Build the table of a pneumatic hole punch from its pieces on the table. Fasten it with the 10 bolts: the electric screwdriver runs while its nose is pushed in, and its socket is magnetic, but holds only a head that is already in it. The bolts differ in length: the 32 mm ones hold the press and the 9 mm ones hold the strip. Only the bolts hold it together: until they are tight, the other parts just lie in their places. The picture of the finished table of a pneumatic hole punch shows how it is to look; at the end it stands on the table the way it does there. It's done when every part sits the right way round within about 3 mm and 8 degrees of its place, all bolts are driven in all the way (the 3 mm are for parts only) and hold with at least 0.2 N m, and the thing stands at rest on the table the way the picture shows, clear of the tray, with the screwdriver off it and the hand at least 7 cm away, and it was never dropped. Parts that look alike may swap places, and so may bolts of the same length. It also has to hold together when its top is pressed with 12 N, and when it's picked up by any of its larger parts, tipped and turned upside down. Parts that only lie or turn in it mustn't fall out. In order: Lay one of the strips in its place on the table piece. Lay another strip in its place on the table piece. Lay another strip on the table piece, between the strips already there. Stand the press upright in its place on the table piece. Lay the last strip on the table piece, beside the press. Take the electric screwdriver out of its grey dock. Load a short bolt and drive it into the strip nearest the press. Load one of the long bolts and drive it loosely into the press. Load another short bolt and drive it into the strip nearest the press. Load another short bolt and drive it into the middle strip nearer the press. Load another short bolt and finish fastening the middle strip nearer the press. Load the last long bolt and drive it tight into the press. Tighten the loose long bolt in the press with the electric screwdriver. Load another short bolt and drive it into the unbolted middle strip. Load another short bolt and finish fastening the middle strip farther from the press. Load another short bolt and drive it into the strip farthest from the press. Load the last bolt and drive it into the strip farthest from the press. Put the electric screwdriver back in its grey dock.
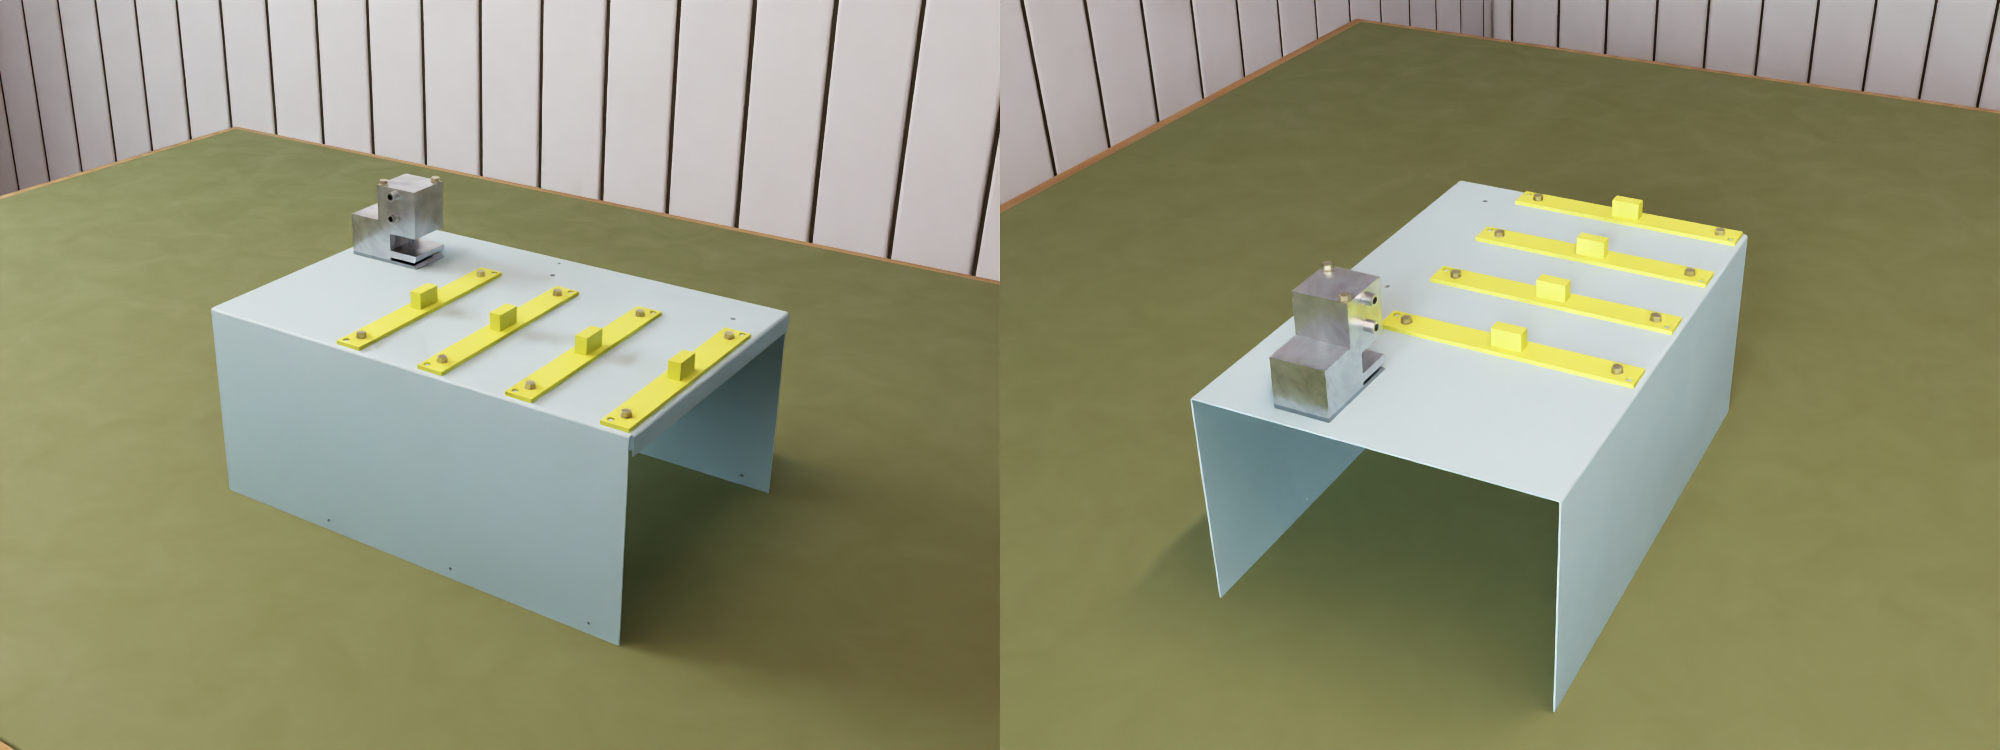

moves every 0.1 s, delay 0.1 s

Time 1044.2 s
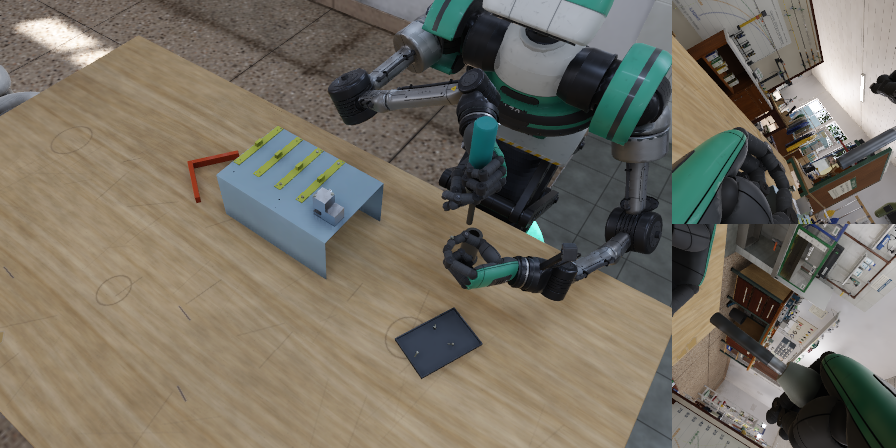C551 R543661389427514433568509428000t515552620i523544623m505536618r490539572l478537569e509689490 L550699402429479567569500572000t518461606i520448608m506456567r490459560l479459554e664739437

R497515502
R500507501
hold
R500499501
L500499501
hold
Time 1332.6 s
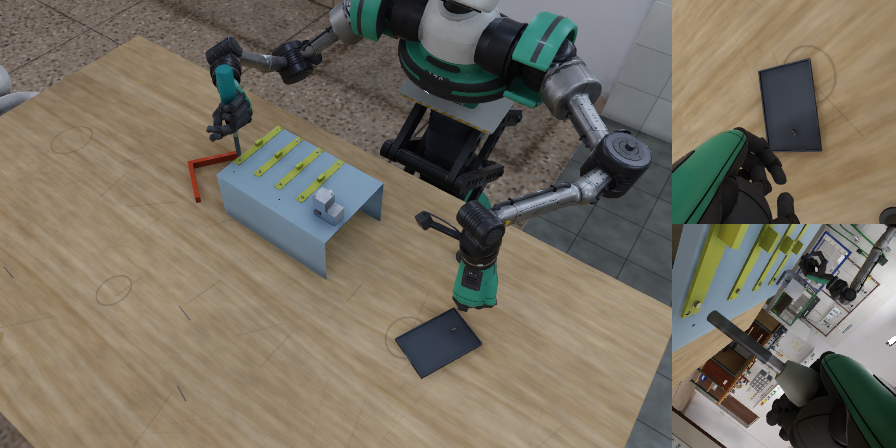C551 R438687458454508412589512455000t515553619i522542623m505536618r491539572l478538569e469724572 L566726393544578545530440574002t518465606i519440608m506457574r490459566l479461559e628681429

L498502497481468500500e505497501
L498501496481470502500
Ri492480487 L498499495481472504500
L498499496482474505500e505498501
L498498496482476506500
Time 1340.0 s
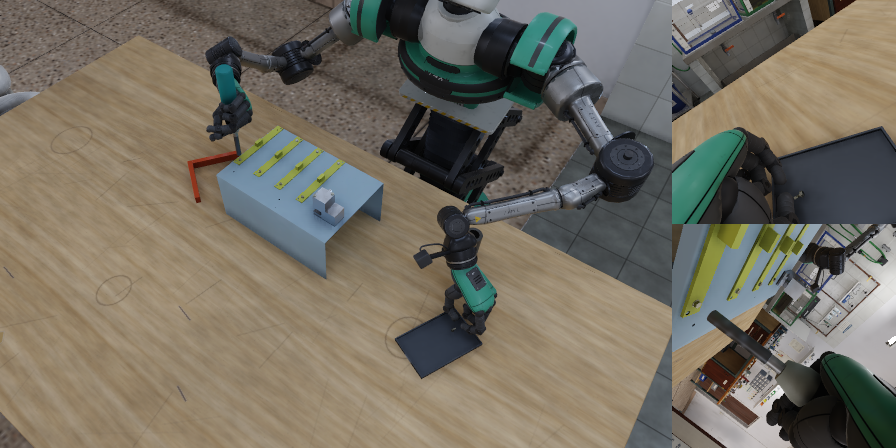C551 R438687458454508412588512455000t515553619i522542623m505536617r491539572l478537569e469724572 L560749382484598486434499575002t518465606i519440608m506457574r490459566l479461559e633686431

L499508499
L500503500
hold
Ri492480487
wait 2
Ri492481488
L500501500
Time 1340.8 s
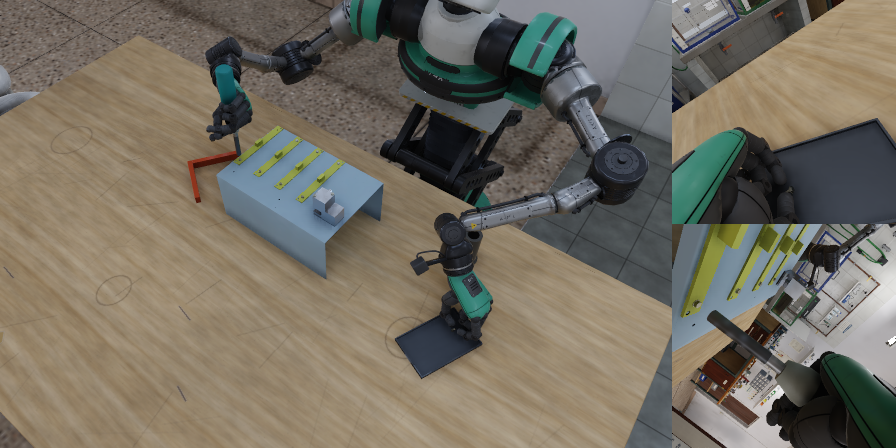C551 R438687458454508412588512455000t515553619i522542623m505535617r491539572l478537569e469724572 L559752382483598486434499575002t518465606i519440608m506457574r490459566l479461559e632688431

L500502501
L499503501e498497500
Ri492480487 L499502501
L501499501
L501500501
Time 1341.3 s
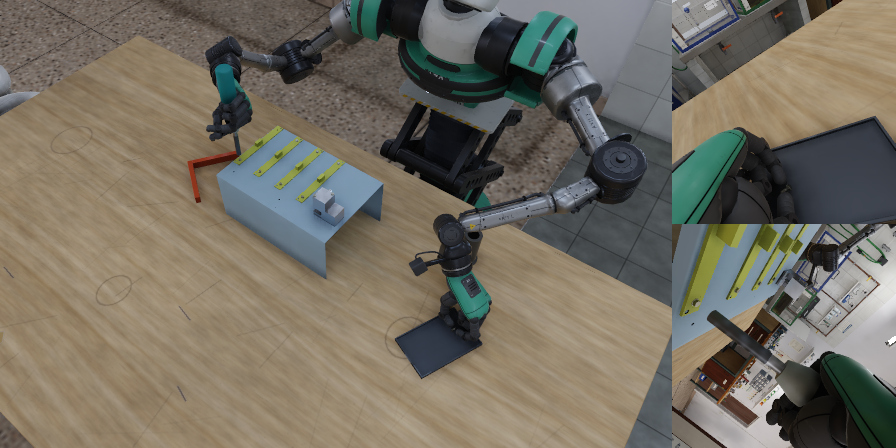C551 R438687458454508412588512455000t515553619i522542623m505535617r491539572l478537569e469723572 L558753382483598486434499575002t518465606i519441608m506457574r490459566l479461559e631687431

Ri492481488
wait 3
Ri492480487 Li499500501
hold
L500500500
Ri492481488 L500502500i500501500
L500503500500501500500t500496501i501505500
hold
Li501505500
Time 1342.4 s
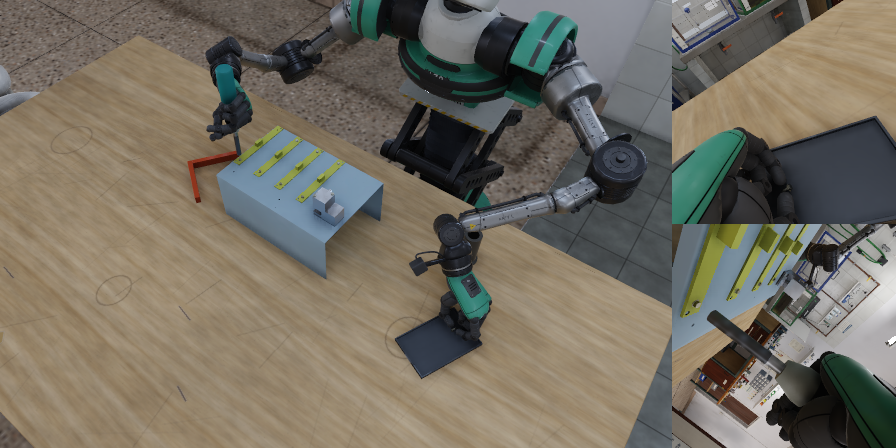C551 R438687458454508412589512455000t515553619i523543623m505535617r491539572l478537569e469724572 L558753382483598486434500575000t518465606i518442608m506457574r490459566l479461559e631687431

Ri492480487 L501503500i500505500
Lt500499500
Lt500498500
Ri492481488 Lt500501500i500501500
Lt500499499i501503499m500500499r500500499l500500499
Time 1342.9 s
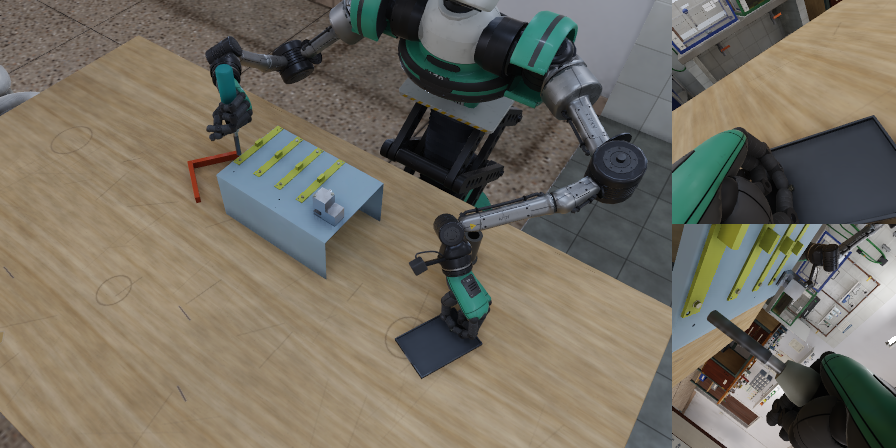C551 R438687458454508412588512455000t515553619i522542623m505535617r491539572l478537569e469724572 L558753382483598486435500576000t518461606i519448608m506457574r490459566l479461559e631687431

Lt500497498i501504498m500500497r500500497l500500497
hold
Ri492480487 Lm500500497r500500497
L501501500t500497499m501500497r500500497l501499498
L500499500i500503499m501500497l501499498
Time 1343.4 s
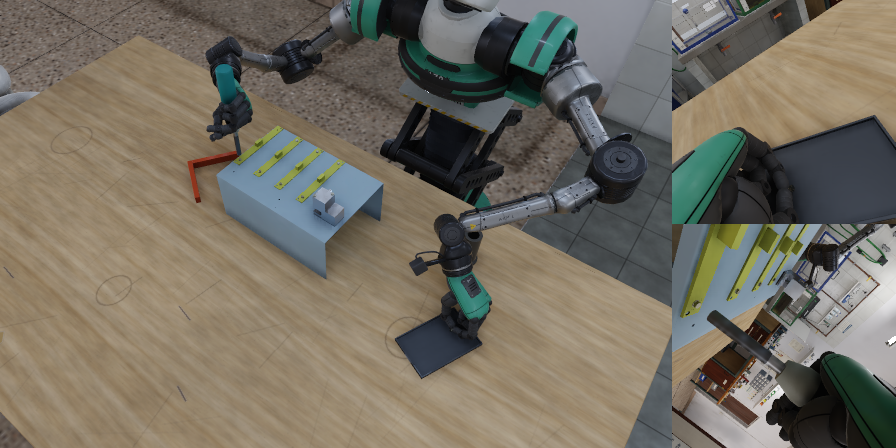C551 R438687458454508412589512455000t515553619i523543623m505535617r491539572l478537569e469724572 L558753382483598486434500576000t518461605i520448607m506457571r490459563l479461557e631687431

Ri492481488 L500495500m500500497r500500497l500500498
L501490501t500498499i500502499m500500497r500499497l500500498
L502487501m500499498r500499498l500499499
L501488501
Ri492480487 L501491500
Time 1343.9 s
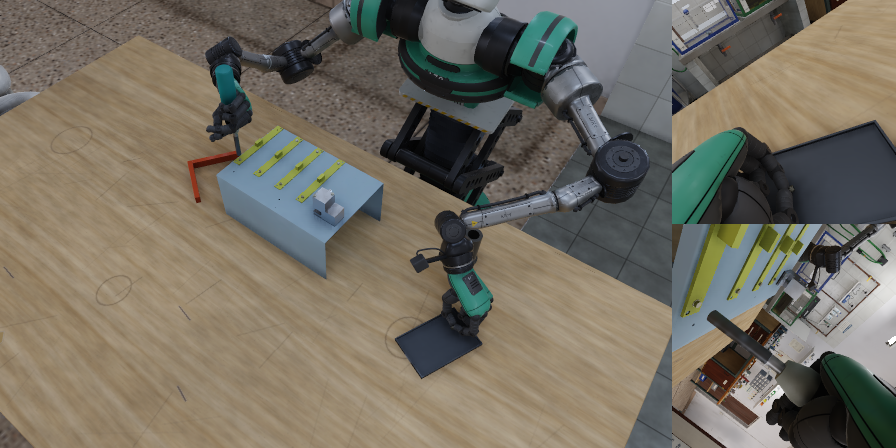C551 R438687458454508412589512455000t515553619i523543623m505535617r491539572l478537569e469724572 L559750382483598486434499576000t518462606i519449608m507456566r490459559l479460554e632686431

L500495500m500500501r500500501
hold
Ri492481488
L501499500
hold
hold
Ri492480487
hold
hold
Ri492481488
hold
hold
hold
Ri492480487
Rt512521487
hold
Ri492481488
Rt512522486
hold
hold
Ri492480487
Rt512521487
hold
Ri492481488
hold
hold
hold
Ri492480487
hold
hold
Ri492481488
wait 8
L500499501
L499498502501501500500
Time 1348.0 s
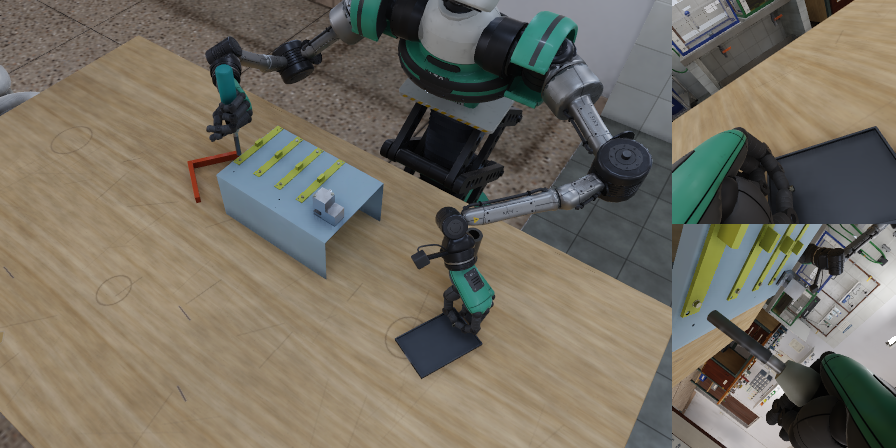C551 R438687458454508412589512455000t515553619i523543623m505535617r491539571l478537569e469724572 L559748382483598486434499576000t518462606i519449608m507456567r490459560l479459554e632686431

L497496502502502501500
L494493503503503502500
L491491505504504503500
L486489507505506504500
L482487508506508505500
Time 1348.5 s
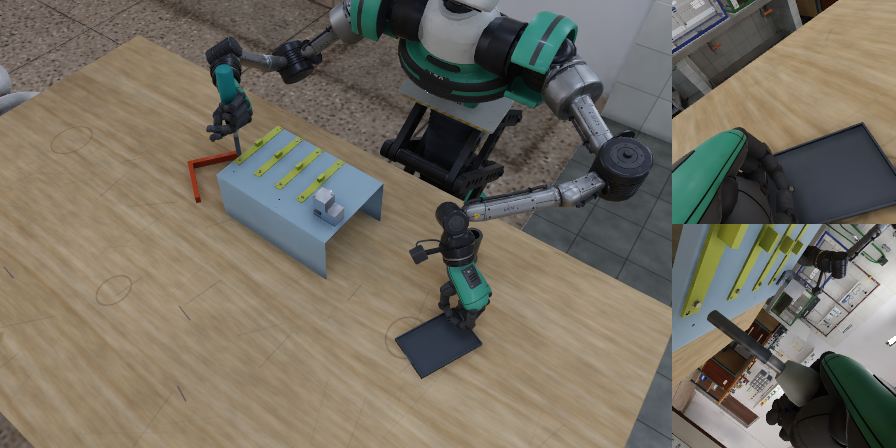C551 R438687458454508412588512455000t515553619i523543623m505535617r491539571l478537569e469724572 L555745384480598492438494579000t518462606i519449608m507456567r490459560l479459554e632685431

L478484509508509506500
Ri492480487 L473481509509510507500
L467477510510512508500
L462476512511513509500
Ri492481488 L460475514511512510500
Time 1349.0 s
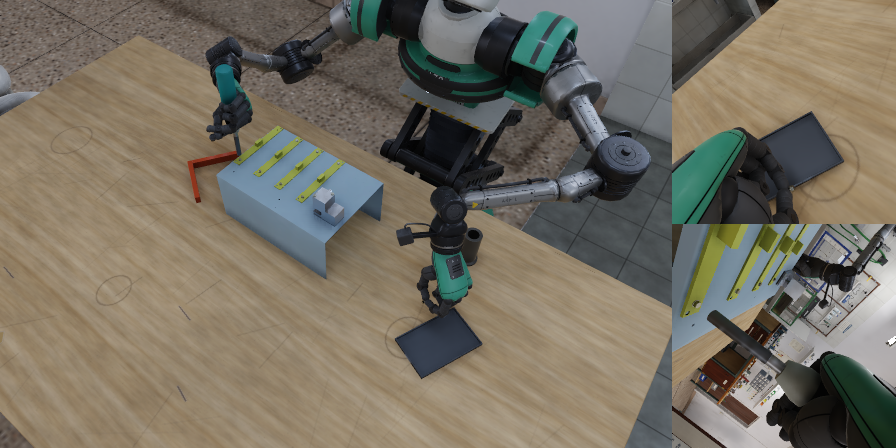C551 R438687458454508412588512455000t515553619i522542623m505535617r491539572l478537569e469724572 L541735390469594512456475586000t518462606i519449608m507456567r490459560l479459554e629683430

L458475515510512512500
L456475515509512512500e480496496
Ri492480487 L456476514509511512500
L457476514509511513500
L459476515509510513500
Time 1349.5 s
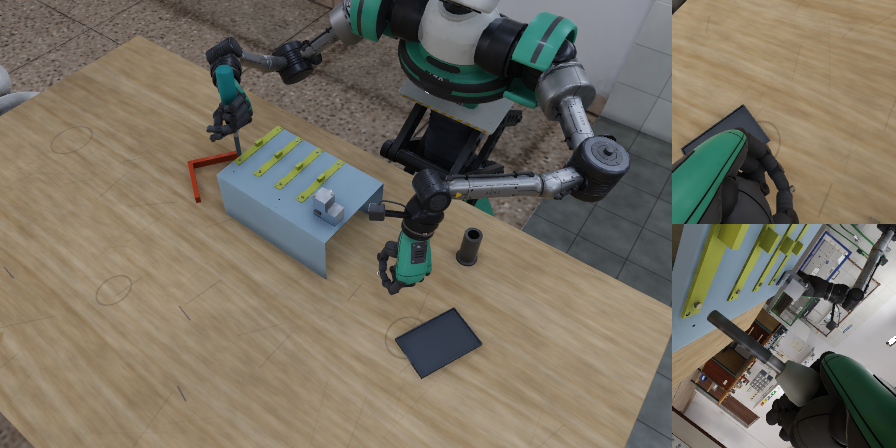C551 R438687458454508412588512455000t515553619i522542623m505535617r491539571l478537569e469724572 L518722399457583536481452586000t518462606i519449608m507456567r490459560l479459554e619682428

Ri492481488 L460478514508509513500
L461478513507509514500e479500500
L464479512506508514500
Ri492480487 L467479512506508514500
L469480513506507514500
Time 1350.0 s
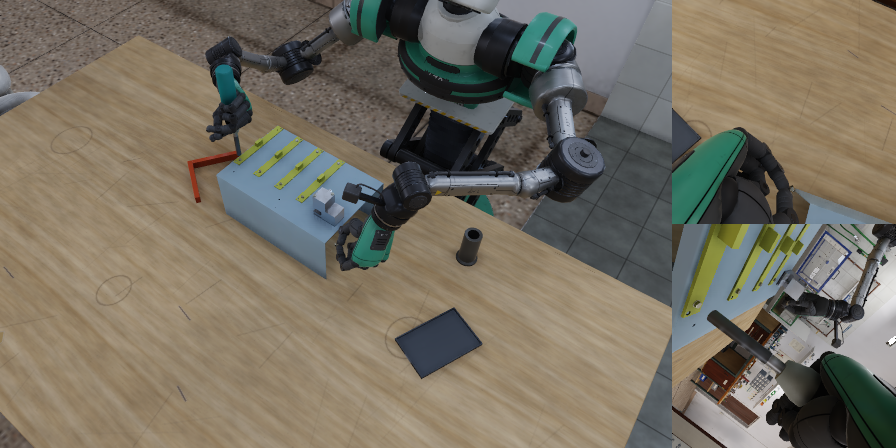C551 R438687458454508412588512455000t515553619i523543623m505535617r491539571l478537569e469724572 L497710407447565554508440579000t518462606i519449608m507456567r490459560l479459554e607682428

L471482513505506515500
Ri492481488 L473483513504505515500
L476484512504505514500
L480485511504505514500
L483485510503504514500
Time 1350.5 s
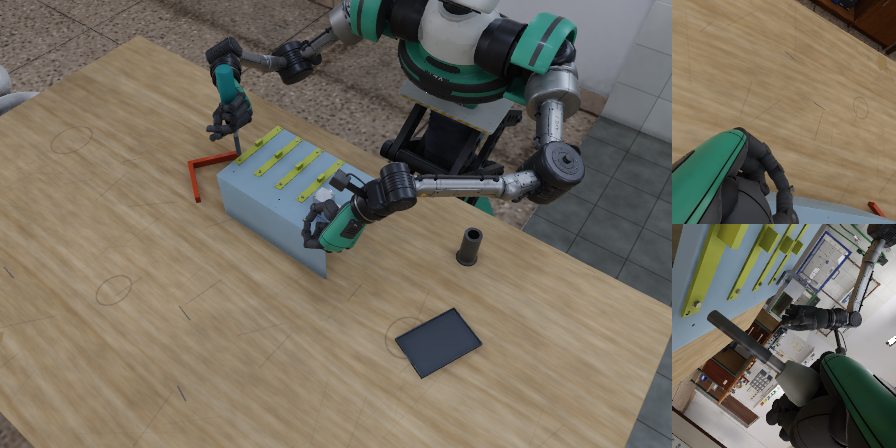C551 R438687458454508412588512455000t515553619i523543623m505535617r491539571l478537569e469724572 L483700414440545566532438572000t518462606i519449608m507456567r490459560l479459554e600686430

Ri492480487 L487486510503503514500
L490487512502503514500e503509501
L494489511502503514500
Ri492481488 L497489511501502514500
L500491510501502513500
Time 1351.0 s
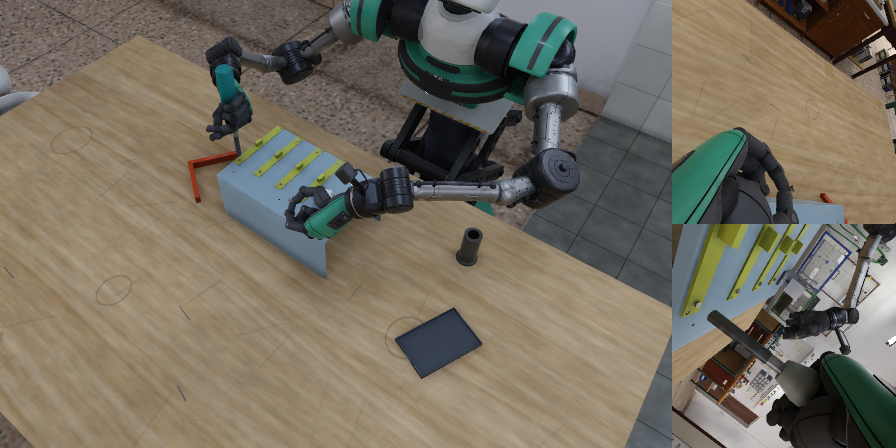C551 R438687458454508412589512455000t515553619i522542623m505535617r491539572l478537569e469724572 L477693420435527571550445566000t518462606i519449608m507456567r490459560l479459554e599691430

L502491511501502513500
L505492511501501513500
L508493512500500513500
L511494512499500512500
R503497499 L513495512499500512500
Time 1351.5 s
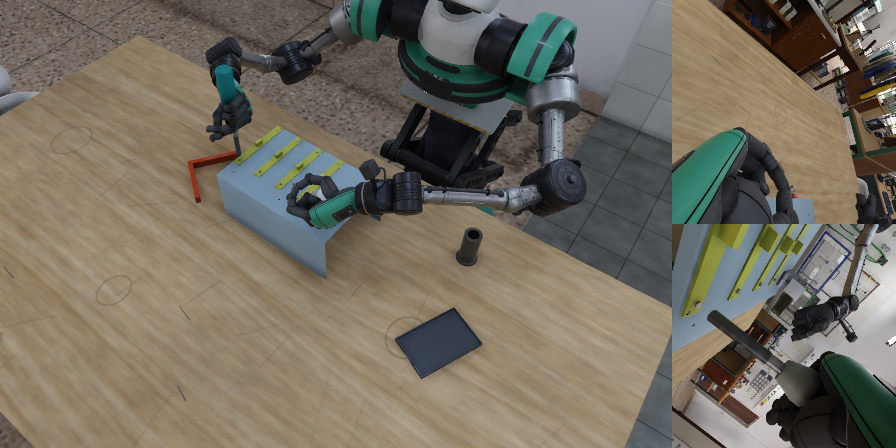C551 R438687458454508412589512455000t515553619i523543623m505535617r491539571l478537569e469724572 L479688426432511573563457565000t518461606i519449608m507456567r490459560l479459554e606699432

R508493496501501500500t511521487 L515496510499500512500
R515488493501503500500 L517497509499500512500
R523483489501504500500 L519498510499499512500
R530479486500505499500 L520499510499499511500
R536475483500506499500 L521498510498499511500
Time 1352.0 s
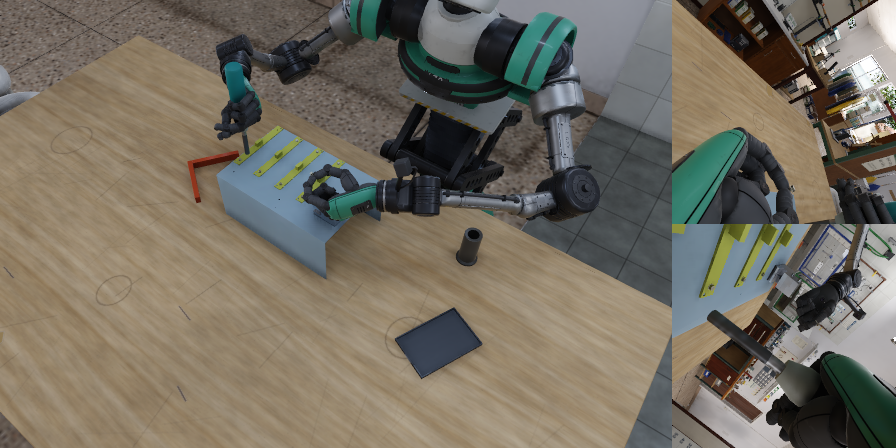C551 R445682454450508414586512451000t515553619i523543623m505535617r491539571l478537569e468723570 L488686431430498571569472567000t518461606i519449608m507456567r490459560l479459554e616707434

R540473481501506500500e497494472 L520497509498499511500
R541473479501506500500 L520498508498499510500
R542473479501507499500i492480487 L519498507499498510500
R542471479500507499500 L518499507499498509500e516513511
R541469479500507500500 L515499508499498508500
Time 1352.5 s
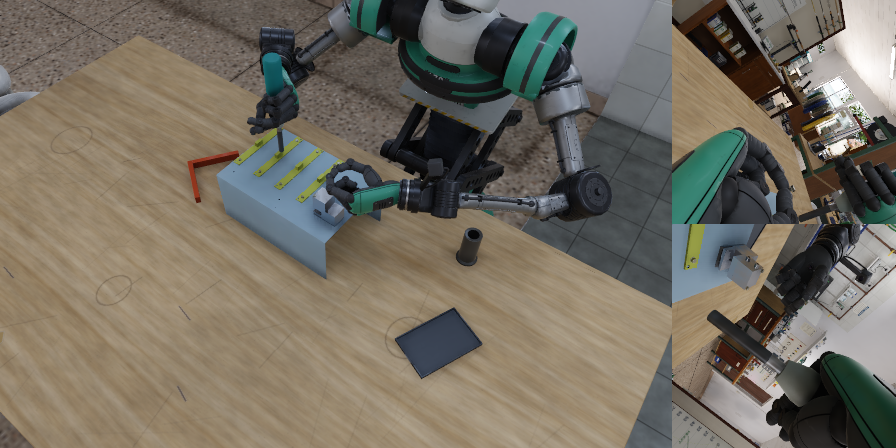C551 R464669443440509420580512441000t515553619i522542623m505535617r491539572l478537569e466719555 L498685434429487569571487570000t518461606i519449608m507456567r490459560l479459554e627715440

R540471479501507500500i492481488 L512498507498498507500
R539471479501507500500e514481451 L509498506498499507500
R539472479501506500500 L506498505499499506500
R539473479500506499500i492480487 L504498504500499505500
R537479481501506499500 L502499503500499504500t500498500
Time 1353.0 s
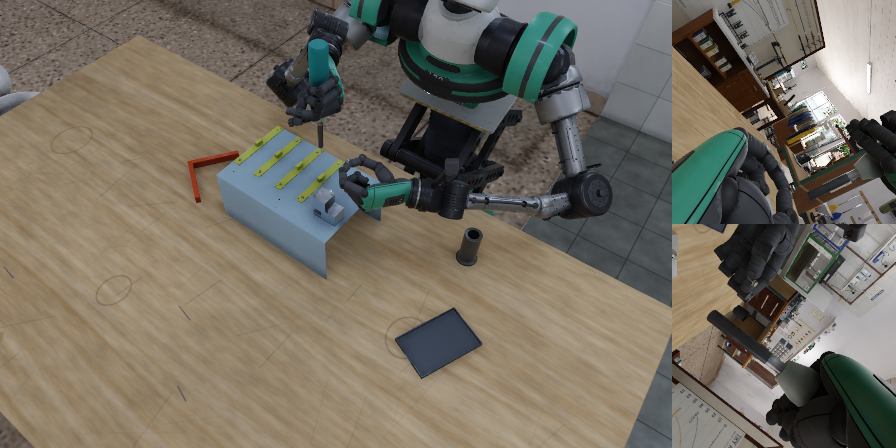C551 R484654432431508428572513432000t515553619i523543623m505535617r491539572l478537569e471709530 L503684437429481568569497572000t518461606i519449608m507456567r490459560l479459554e631721446

R532487484501505500500e512480473 L501500502
R519500490500503500500i492481488e503488489 L501499502499500501500
R507508495 L500499502499500501500t500498499i500503498
Re496501504
R500501501i492480487
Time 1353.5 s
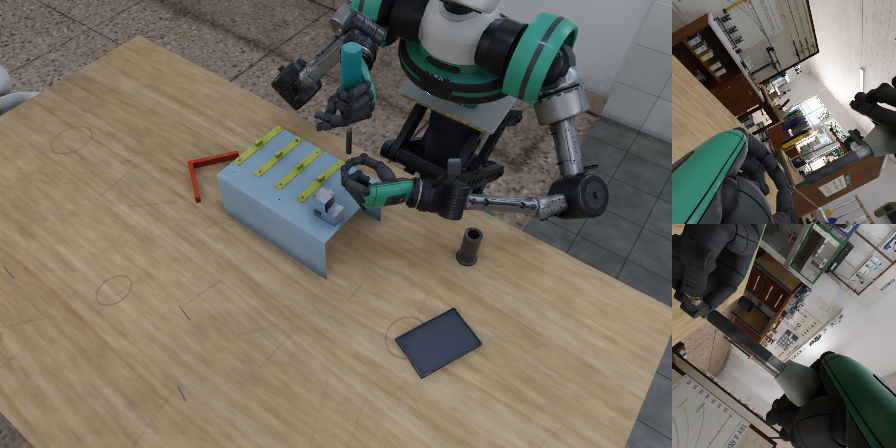C551 R494652426426508433568512427000t515553619i523543623m505535617r491539572l478537569e475702519 L504684438429479567569500572000t518461606i519449608m507456567r490459560l479459554e631724448

R501499501
hold
Ri492481488
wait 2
Ri492480487
hold
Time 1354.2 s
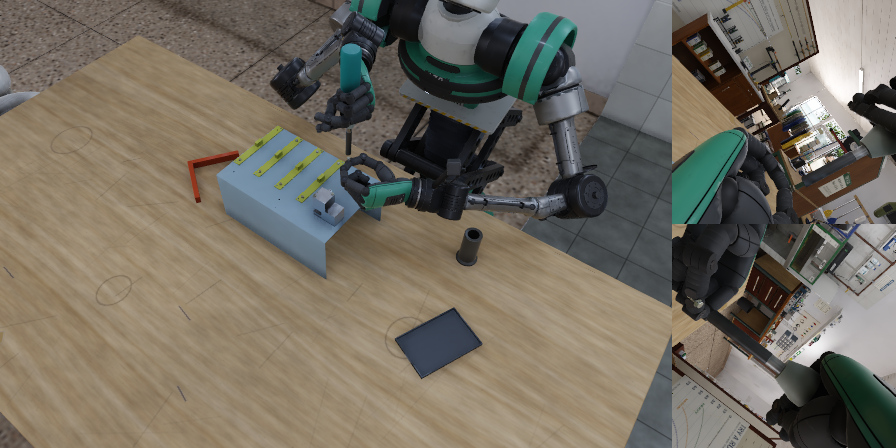C551 R494652426427508433568512428000t515553619i522542623m504535617r491539572l478537569e475702520 L503684438429479567569500572000t518461606i519449608m507456567r490459560l479459554e631724448

hold
Ri492481488
hold
hold
Ri492480487
hold
hold
Ri492481488
hold
hold
Ri492480487
hold
hold
Ri492481488
hold
hold
Ri492480487
hold
hold
Ri492481488
hold
hold
Ri492480487
hold
hold
Ri492481488
hold
hold
Ri492480487
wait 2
R500499501501502499500i492481488
R500499502501504499500
R500499503501508500500
R499499504501512500500i492480487e498488495
R498499505501513499500e496483496
R497499504501511499500
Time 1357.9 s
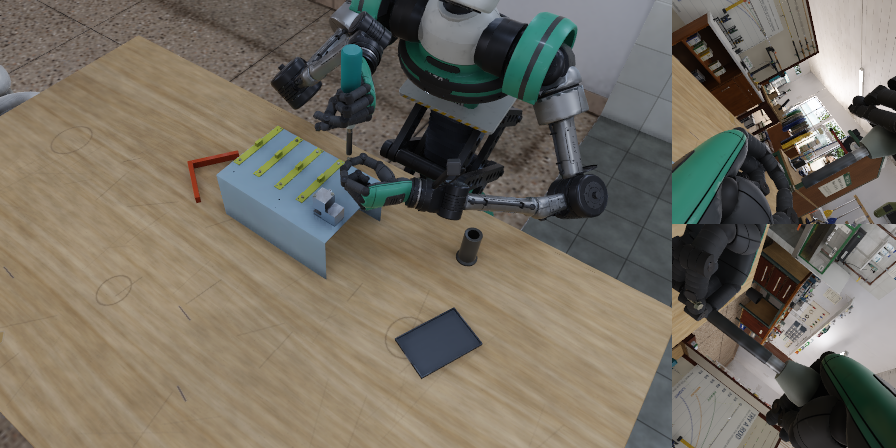C551 R494653427420509441560513421000t515553619i523543623m504535617r491539572l478537569e475699518 L503684438429479567569500572000t518461606i519449608m507456567r490459560l479459554e631724448

R499499503501508499500i492481488
hold
L500498500
Ri492480487 L500499501
R500499501500500500500 L500499501
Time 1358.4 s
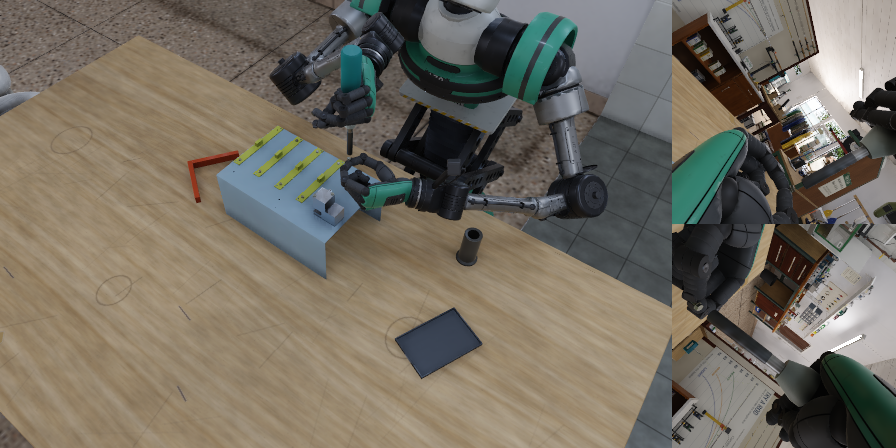C551 R493653428414509451550513414000t515553619i523543623m504535617r491539572l478537569e475696516 L503684438429479567569500572000t518461606i519449608m507456567r490459560l479459554e630724448

hold
Ri492481488
Lt500497499
hold
Ri492480487
hold
Li501503499
Ri492481488
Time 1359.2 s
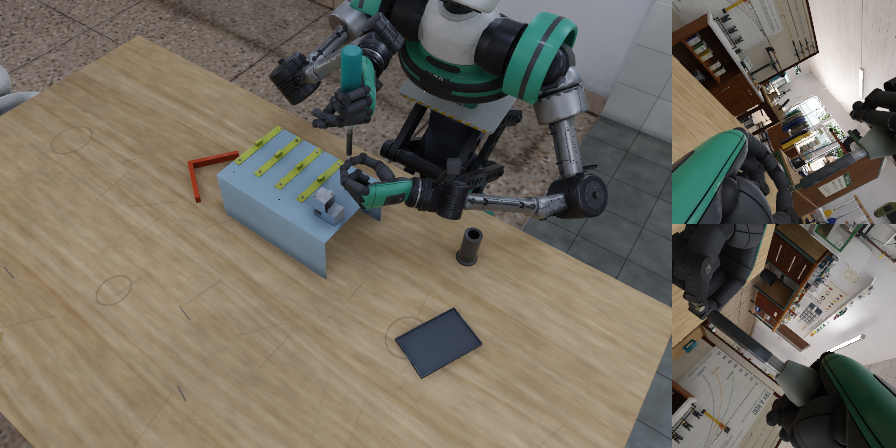C551 R492653428413509451550513414000t515553619i522542622m504535617r491539572l478537569e475696516 L503684438429479567569500572000t518461606i519449608m507456567r490459560l479459554e630724448

hold
hold
Ri492480487
Lt501497498
hold
Ri492481488
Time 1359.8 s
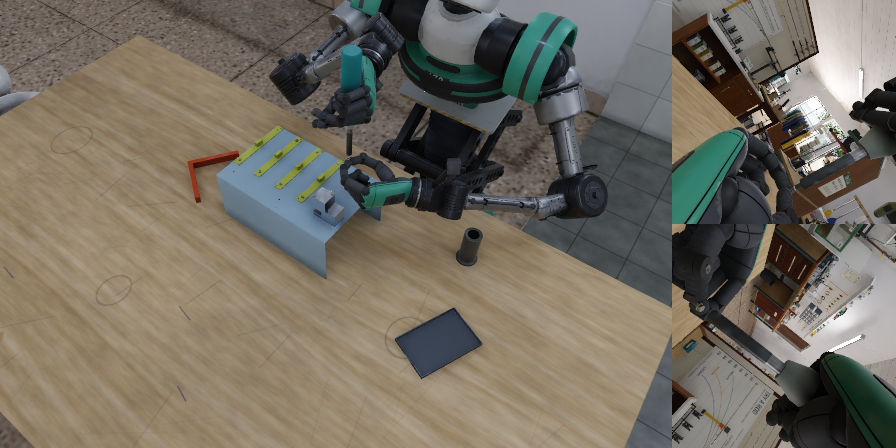C551 R492653428413509451550513414000t515553619i522542623m504535617r491539572l478537569e475696516 L503684438429479567569500572000t518461607i520449608m507456567r490459560l479459554e630724448

hold
hold
Ri492480487 Li500502498
hold
hold
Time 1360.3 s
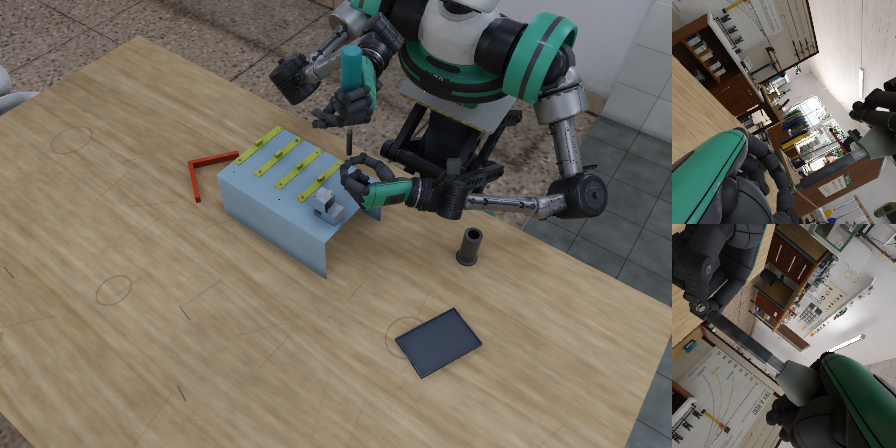C551 R492653428413509451550513414000t515553619i522542623m504535617r491539572l478537569e475696516 L503684438429479567569500572000t518461606i520449608m507456567r490459560l479459554e630724448

Ri492481488 Lt500498499
hold
hold
Ri492480487
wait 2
Ri492481488
hold
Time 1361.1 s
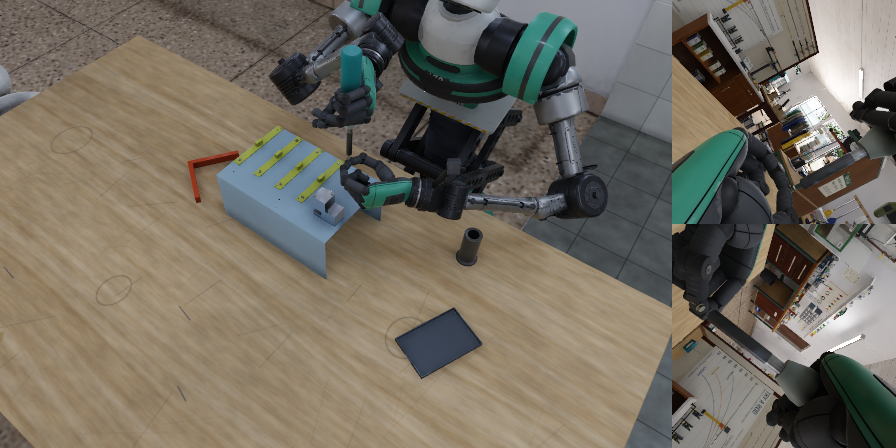C551 R492653428413509451550513414000t515554619i523543623m504535617r491539571l478537569e475696516 L503684438429479567569500572000t518461606i519449608m507456567r490459560l479459554e630724448

hold
Ri492480487
Rt511520488
hold
Ri492481488
Rt511521487
hold
Ri492480487
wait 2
Ri492481488
R500500500
R500503499501499499500
R499505499501498499500i492480487
hold
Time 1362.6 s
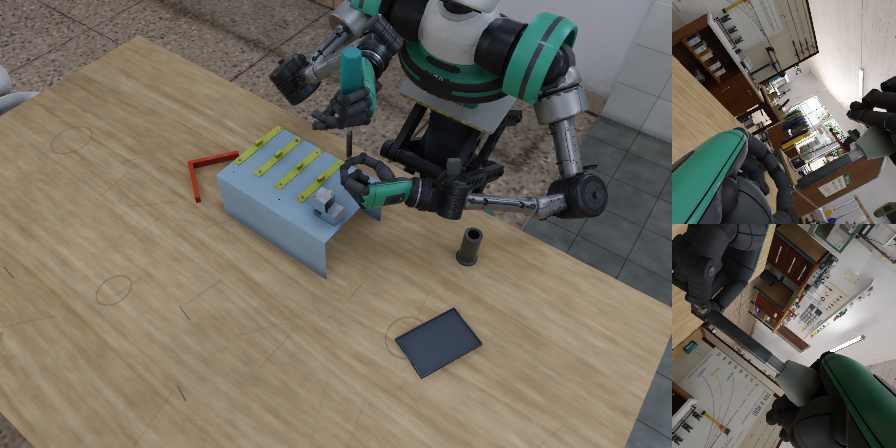C551 R492654428414509450551513415000t515554619i523543623m504535617r491539571l478537569e475696517 L503684438429479567569500572000t518461606i519449608m507456567r490459560l479459554e630724448

R500500501
R502499501
R502500501
R501500501
R500500502
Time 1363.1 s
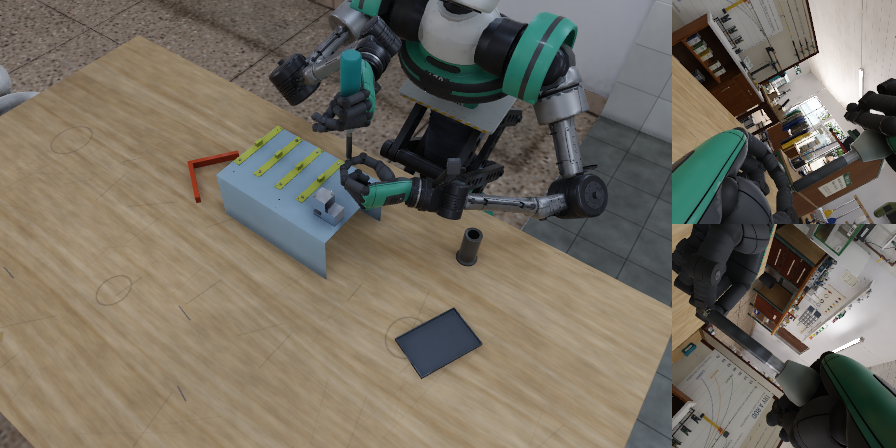C551 R493655428414509449552513415000t515553619i522542622m504535617r491539572l478537569e475697517 L503684438429479567569500572000t518461606i519449608m507456567r490459560l479459554e630724448

R500500502
R500500501500498499500
R501500499500495499500
R501500498500495500500
R501499500501501500500i492482488
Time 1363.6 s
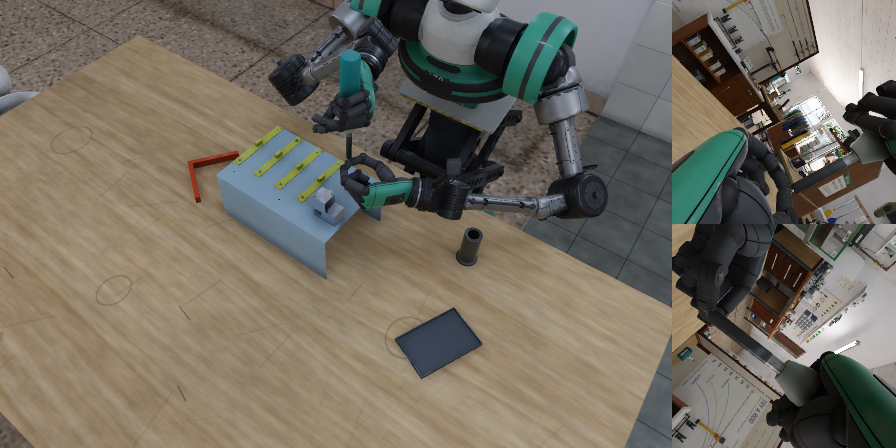C551 R493655428417509446555513418000t515553619i522542622m504535617r491539572l478537569e474698518 L503684438429479567569500572000t518461606i519449608m507456567r490459560l479459554e630724448

R500499503501508500500
R500498505500512499500e504491492
R499499504500509499500
R500499501500499500500e494496504
R501499498500490500500
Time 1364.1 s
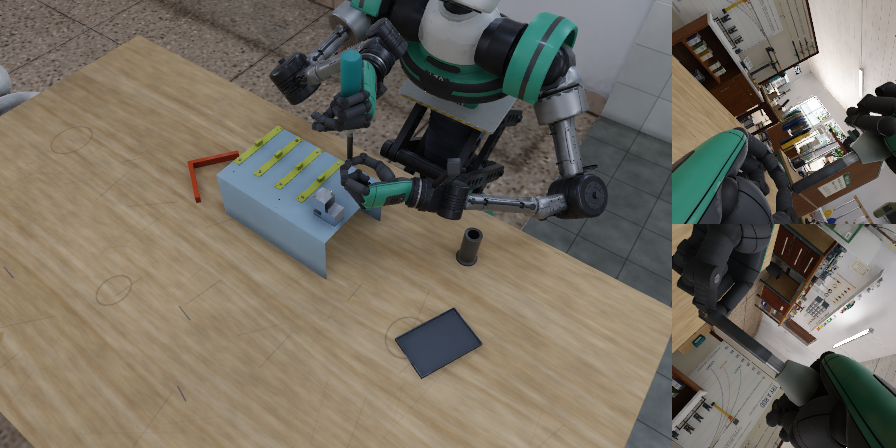C551 R492655429411510455546513412000t515554619i522541622m504535617r491539572l478537569e475696516 L504684438429479567569500572000t518461606i519448608m507456567r490459560l479459554e630724448

R501499496500486500500
R501499497500490499500
R500500501500501499500 L501499500t501497498i500502499
R499500504500507500500
R500499503500506500500
